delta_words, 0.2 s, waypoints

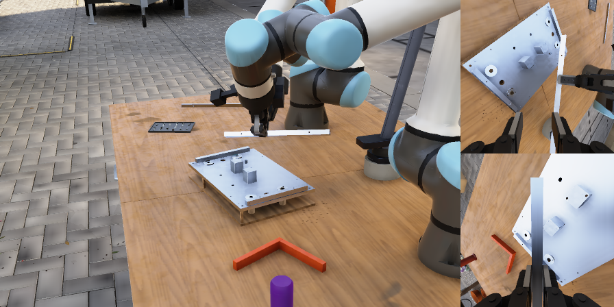R 66 449 1275, -12 83 -55, 40 55 74, 11. L 57 388 1127, 13 76 64, 12 -65 75, 34. Camera 1393, -1 38 93, 100 4 0

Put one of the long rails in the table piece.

R left 32 up 14 near 28 tipnear 6 ccw 7 tipleft 7 close 11 L left 3 down 1 away 21 tipaway 4 cw 1 tipleft 1
